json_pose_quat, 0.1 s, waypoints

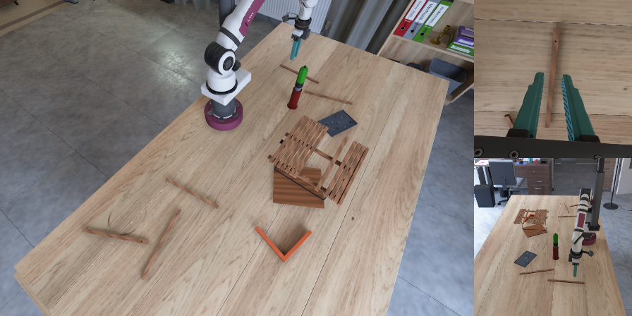R 96 458 85, 0 0 -100, 5 100 0, 24. Camera 410 -489 725, -28 41 -87, 82 57 0
{"arm": {"position": [0.096, 0.458, 0.085], "rotation": [0.001, 0.026, 1.000, 0.000], "gripper": 0.024}}

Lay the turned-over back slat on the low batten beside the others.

{"arm": {"position": [0.097, 0.459, 0.031], "rotation": [-0.008, 0.026, 1.000, -0.003]}}
